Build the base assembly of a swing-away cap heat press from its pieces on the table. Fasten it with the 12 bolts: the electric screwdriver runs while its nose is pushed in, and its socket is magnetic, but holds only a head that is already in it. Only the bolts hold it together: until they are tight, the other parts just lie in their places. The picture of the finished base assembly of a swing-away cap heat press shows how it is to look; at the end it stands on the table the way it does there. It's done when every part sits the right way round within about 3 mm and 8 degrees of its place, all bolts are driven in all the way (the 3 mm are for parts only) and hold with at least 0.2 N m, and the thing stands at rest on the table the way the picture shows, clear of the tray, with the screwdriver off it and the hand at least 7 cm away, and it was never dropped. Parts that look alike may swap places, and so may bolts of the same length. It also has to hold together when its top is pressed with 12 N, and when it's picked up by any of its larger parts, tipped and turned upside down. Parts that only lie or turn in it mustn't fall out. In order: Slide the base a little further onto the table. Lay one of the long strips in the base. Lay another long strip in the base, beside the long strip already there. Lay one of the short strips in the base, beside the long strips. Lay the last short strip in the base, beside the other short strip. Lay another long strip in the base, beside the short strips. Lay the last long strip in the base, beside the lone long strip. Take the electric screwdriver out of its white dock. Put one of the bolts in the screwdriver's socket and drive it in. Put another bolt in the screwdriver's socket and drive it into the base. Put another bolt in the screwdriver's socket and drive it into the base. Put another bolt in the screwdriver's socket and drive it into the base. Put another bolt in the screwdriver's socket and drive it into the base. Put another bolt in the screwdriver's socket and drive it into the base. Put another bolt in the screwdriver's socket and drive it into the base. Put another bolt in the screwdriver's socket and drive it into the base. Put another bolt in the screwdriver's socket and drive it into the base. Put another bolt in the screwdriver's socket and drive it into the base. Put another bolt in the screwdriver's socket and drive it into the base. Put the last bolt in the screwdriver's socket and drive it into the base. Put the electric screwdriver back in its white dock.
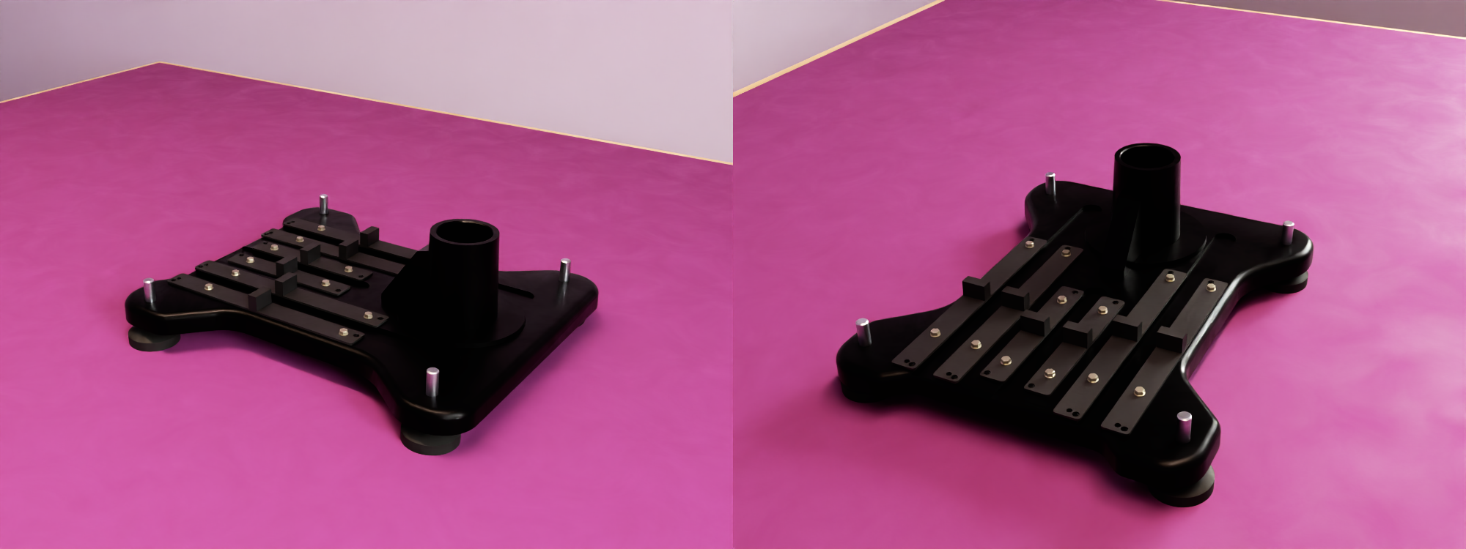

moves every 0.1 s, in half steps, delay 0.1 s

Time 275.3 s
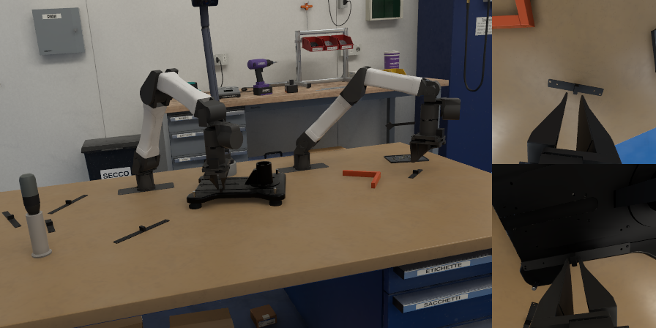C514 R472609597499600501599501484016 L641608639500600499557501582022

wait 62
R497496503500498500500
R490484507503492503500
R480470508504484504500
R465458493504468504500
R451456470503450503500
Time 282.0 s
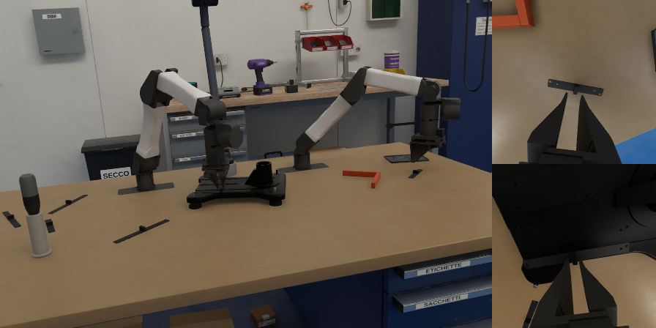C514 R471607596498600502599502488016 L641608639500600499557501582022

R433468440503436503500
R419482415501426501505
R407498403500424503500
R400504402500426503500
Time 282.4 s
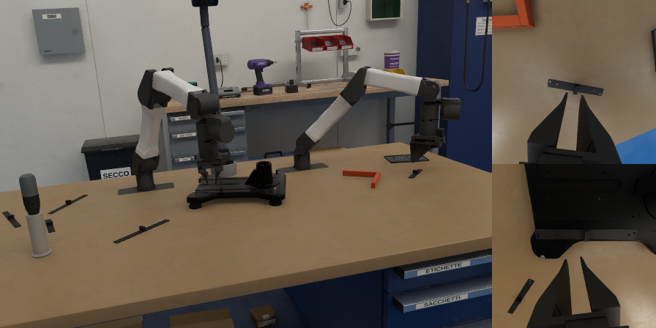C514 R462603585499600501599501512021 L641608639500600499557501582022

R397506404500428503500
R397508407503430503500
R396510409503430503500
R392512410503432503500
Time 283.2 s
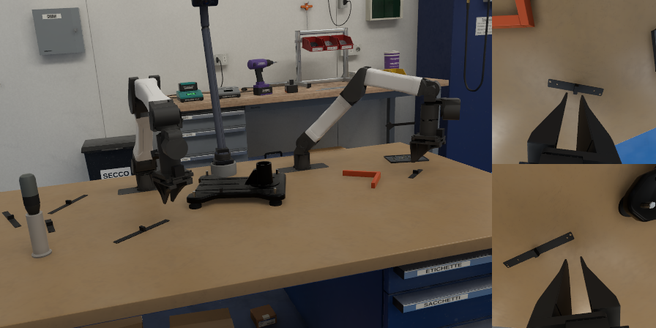C514 R432605558498600500580502560021 L641608639500600499557501582022

R406506438503454503500
R420504450
R442504467501480501500
R462504484501490501500
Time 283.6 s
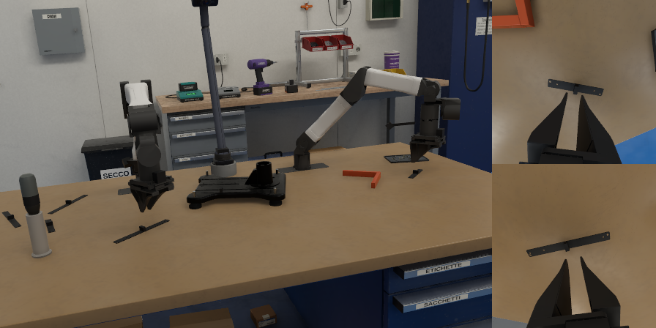C514 R419606549497600499569502572021 L641608639500600499557501582022

R480504494501496501500
hold
hold
R497502500
hold
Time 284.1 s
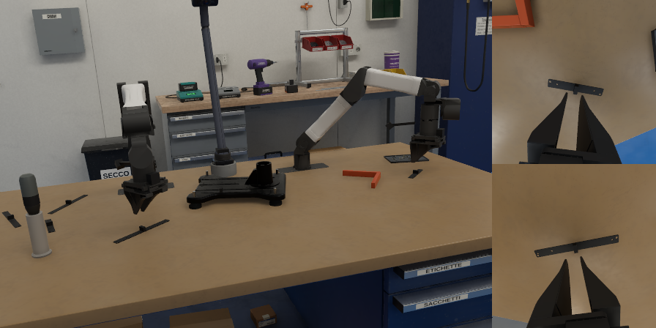C514 R417606548497600499569502573021 L641608639500600499557501582022

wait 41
R499504499
R503508494497498500500
R507516490494498497500
R510528487493498496500
R511538486
R511548489
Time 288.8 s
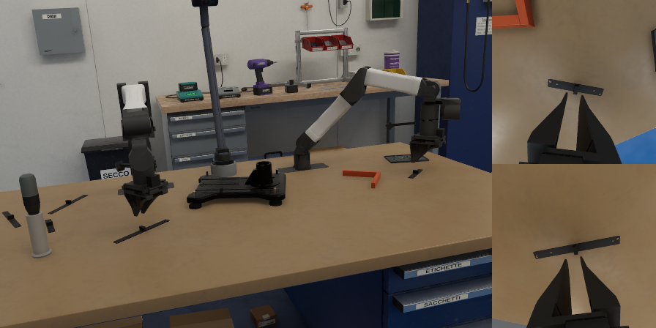C514 R417609548497600499569502573021 L641608639500600499557501582022

R510552493
R507550496497498497500
R507538496
R506526497500500497500
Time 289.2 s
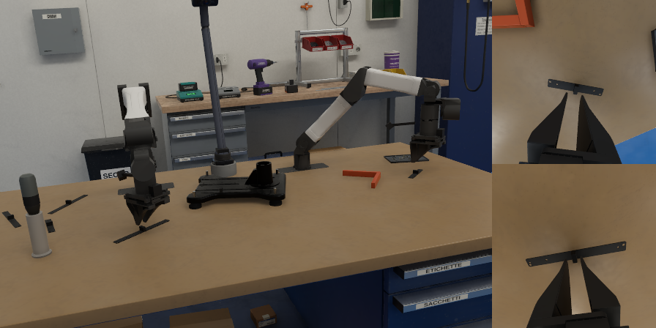C514 R418616549498600499568502573021 L641608639500600499557501582022

R503518500501500499500
hold
hold
hold
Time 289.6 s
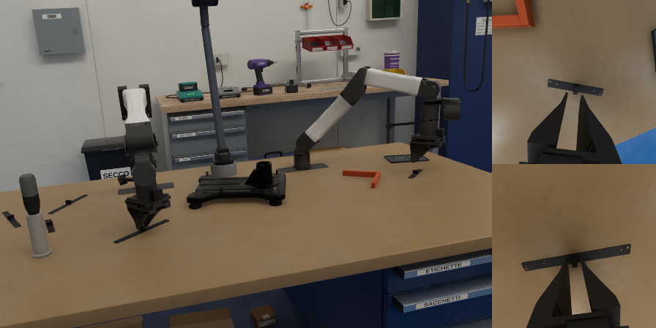C514 R418618549498600499568502573021 L641608639500600499557501582022

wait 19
R503504500501500499478
hold
hold
hold
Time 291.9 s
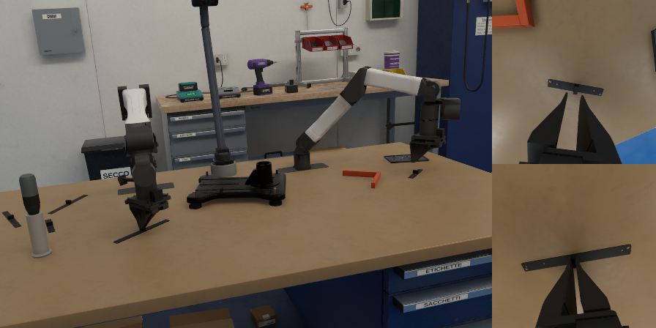C514 R418618549498600499568502573006 L641608639500600499557501582022

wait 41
R503492509503502500500
R501474518507504501500
R511450528508514500500
R528426537507526501500
R552418550506540500500
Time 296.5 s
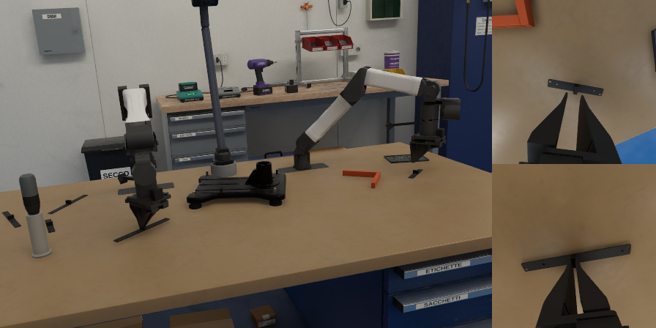C514 R419615550498600500569501572006 L641608639500600499557501582022

R573420563504552501500
R589430576504558501500
R594436581504560501500
R598440586504560501500
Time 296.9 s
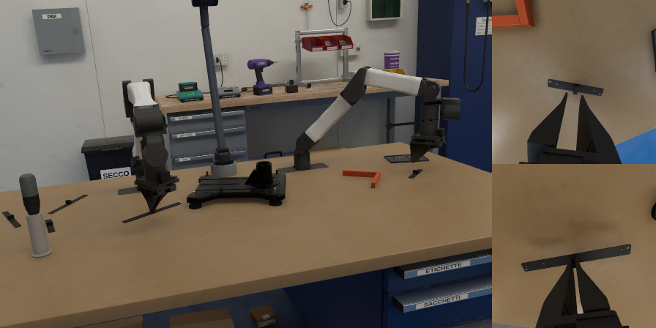C514 R429604556498600500581502559007 L641608639500600499557501582022

R597442587503558503500
R597446587501558501500
R597448584500560500500
R597462581497562497500
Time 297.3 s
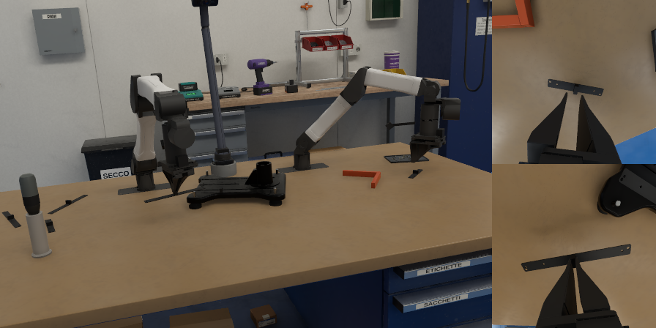C514 R444597568498600501592502540006 L641608639500600499557501582022

R601480577494564494500
R601500580494564494500
R603518579494566494500
R598528583494564494500
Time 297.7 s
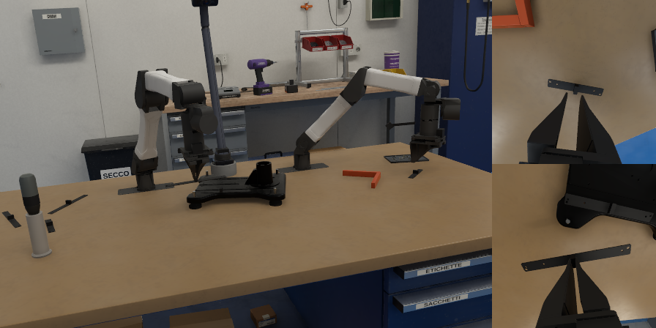C514 R460594582499600500599501514006 L641608639500600499557501582022

R588530587496562493500
R577532587497556494500
R564530583497548494500
R549532570
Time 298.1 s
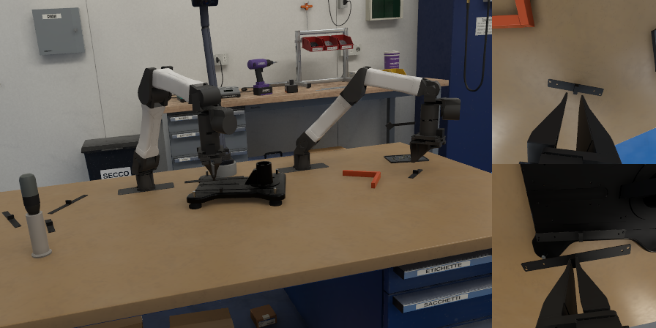C514 R469598595499600500600501495006 L641608639500600499557501582022

R531532557497524497500
R514528540499514499500
R505522523500506500500
R503512511
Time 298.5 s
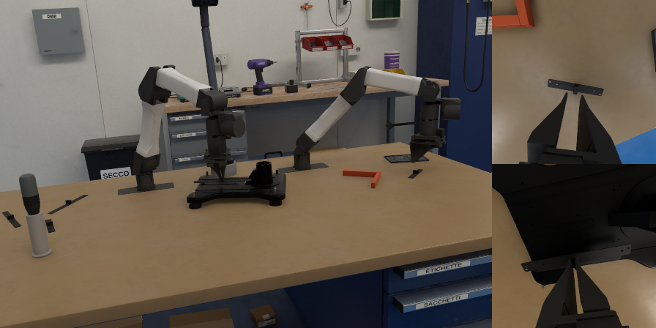C514 R472604605498600500599502485006 L641608639500600499557501582022

R503506503499500499500
hold
hold
hold
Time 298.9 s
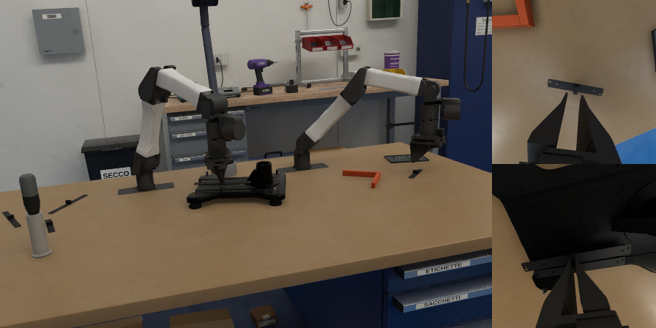C514 R472605606498600500599502485006 L641608639500600499557501582022

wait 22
R501500496496502499500
R503504492
R503510492493502499500
R503516489
R501520490496500499500
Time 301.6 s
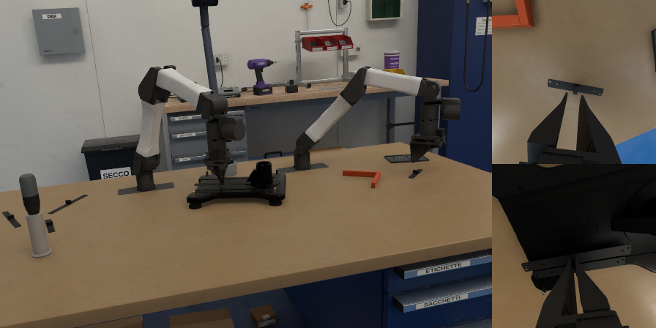C514 R472606605498600499599502485006 L641608639500600499557501582022

R503520492
R503518494499500499500
R501516496
R500512497500500500500
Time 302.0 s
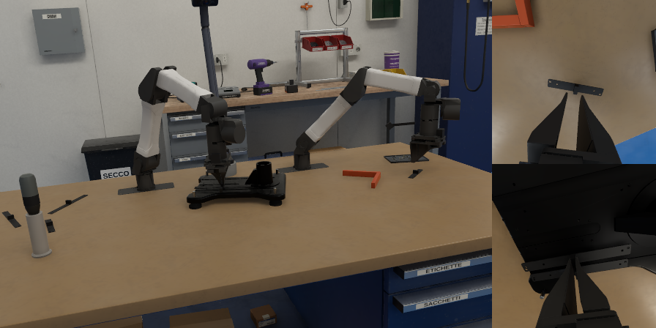C514 R472609605498600499599502485006 L641608639500600499557501582022

R500510500
R503508503
R507508507
R503506506
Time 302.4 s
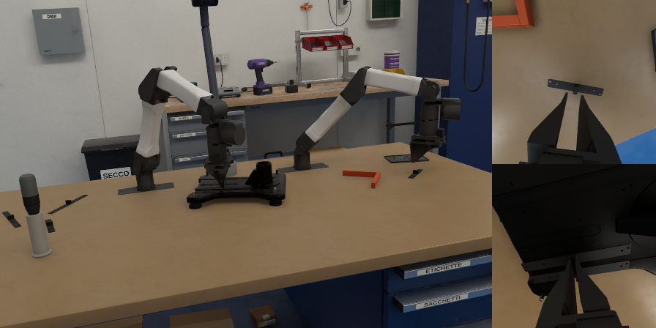C514 R472609605498600499599501485006 L641608639500600499557501582022

R497504506
R491502503
R487502498500498500500
R486502494501498504500
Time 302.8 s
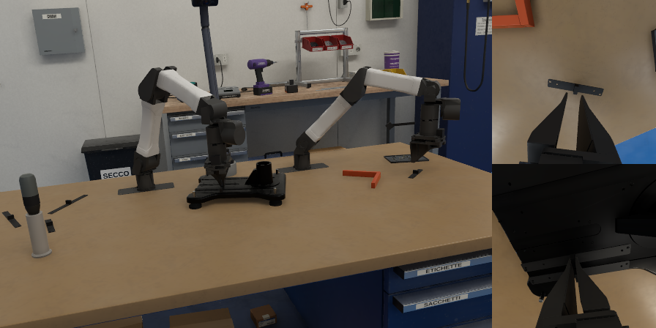C514 R472609605499600498599501484007 L641608639500600499557501582022

R489502491503498506500
R496502493503498506500
R501502496501500504500
R506502500
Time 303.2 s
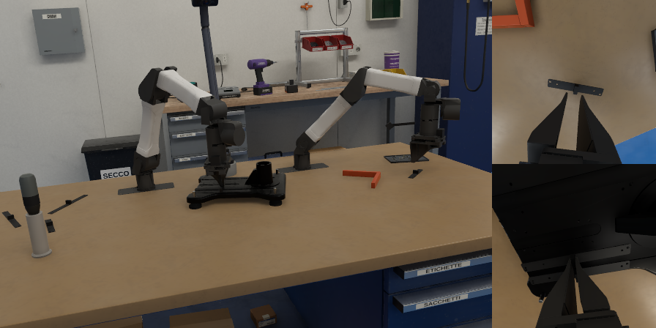C514 R472609605501600500598499483007 L641608639500600499557501582022

R507502501
R504502501497500500500
hold
R500500497496500499500
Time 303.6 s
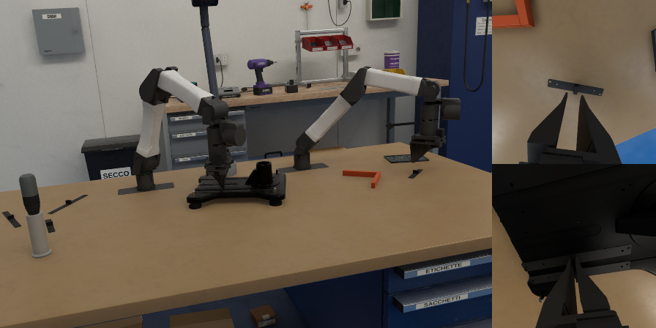C514 R473609605497600500599503485006 L641608639500600499557501582022

R499500496
R497500494
hold
hold
hold
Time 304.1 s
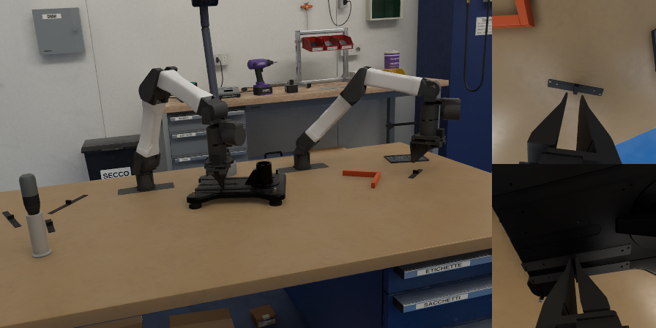C514 R472609605498600499599502484006 L641608639500600499557501582022

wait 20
R499500499
R500500500500500500515
R499500501500500500510
hold
hold
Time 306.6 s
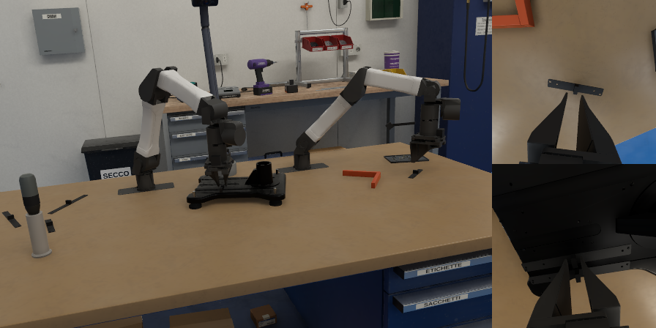C514 R472609605498600499599502484021 L641608639500600499557501582022

hold
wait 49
R496492501500500503500
R486478506503498506500
R475462500504498507500
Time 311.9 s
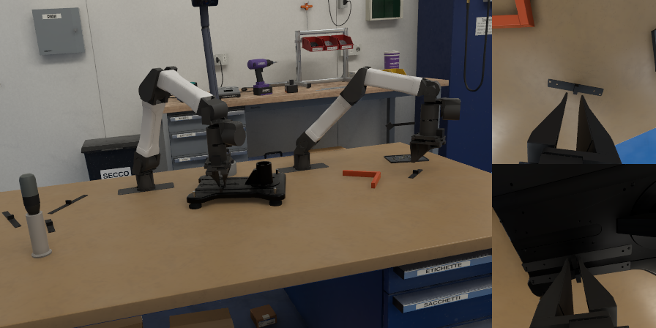C514 R472609605498600499599502485016 L641608639500600499557501582022

R462444481506502509500
R449434457504506507500
R435434432503512506500
R423438416503514506500
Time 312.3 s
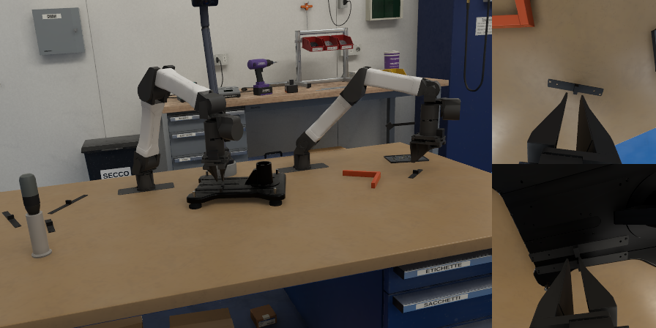C514 R469602600497600500598503481016 L641608639500600499557501582022

R413444409504518504500
R409448407503518503500
R406452410503520503500
R404460414501520501505
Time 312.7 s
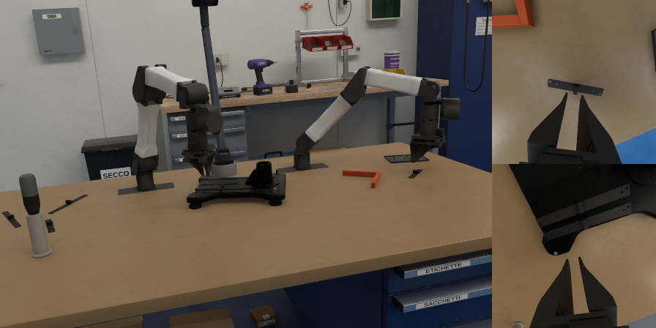C514 R458593585498600499595502469016 L641608639500600499557501582022

R400476419500520500500
R390492426501520501500
R380500435501520501500
R372502441501520501500
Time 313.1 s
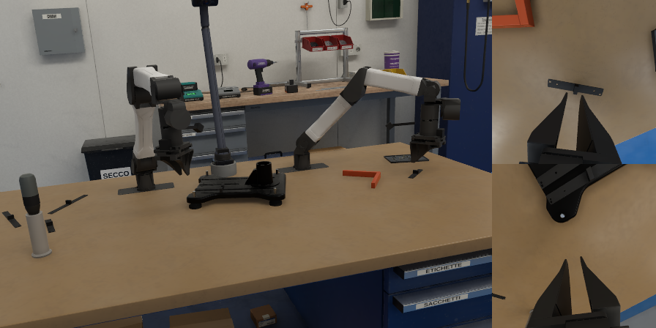C514 R443590571498600498589501455021 L641608639500600499557501582022

R367502445501520501500
R366504449501520501500
R362508457501520501500
R360508464501520501500
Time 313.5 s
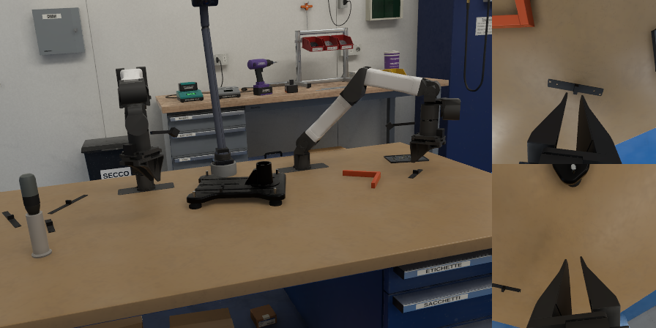C514 R423590562497600498582501443021 L641608639500600499557501582022

R360506472501520501500
R363502481500520500500
R363498492500520500500
R361500502500520500500
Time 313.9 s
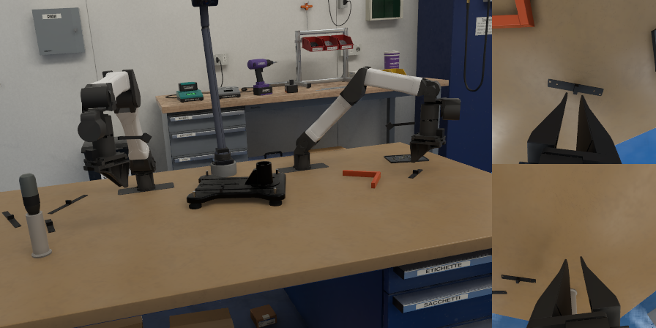C514 R401591557496600498573502432021 L641608639500600499557501582022

R360508503500520500500
R360522506497520500500
R363540509497518500500
R367554513497518500500
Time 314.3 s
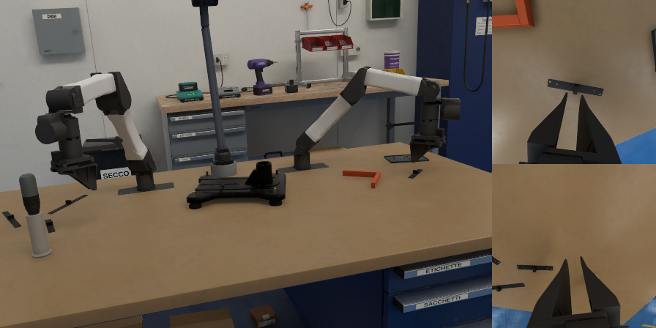C514 R379592558495600499563502422021 L641608639500600499557501582022

R371564520500518500500
R375564527500518500500
R378562536500518500500
R389556542500518500500
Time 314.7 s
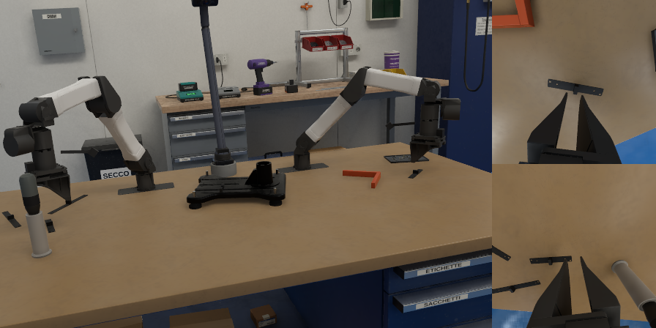C514 R358601563496600501551503414021 L641608639500600499557501582022

R406546542499516499500
R429534536500512497500
R455522525500508497500
R476514515500504497500
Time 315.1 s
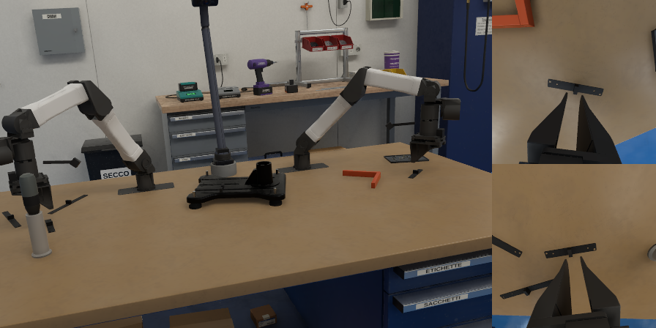C514 R345607570496600503542504409021 L641608639500600499557501582022

R490508507500502497500
hold
hold
hold
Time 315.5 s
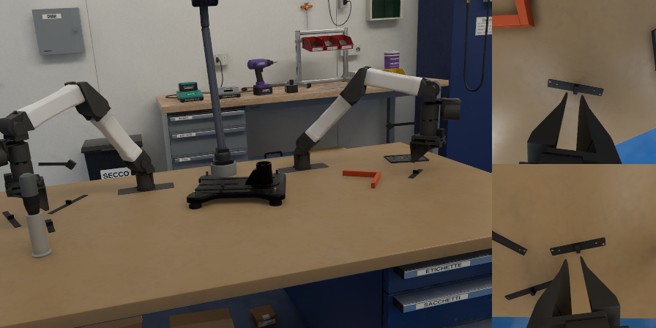C514 R344608571497600503541504409021 L641608639500600499557501582022

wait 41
R503504497
R500510494497498500500
R499518490496498501500
R499528484494498503500
R497534480
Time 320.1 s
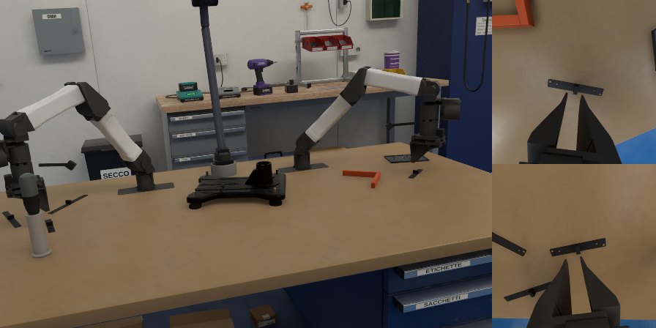C514 R344609571497600503541504409021 L641608639500600499557501582022

R499542479
R502546482496498501500
R504544487
R504536493497500500500
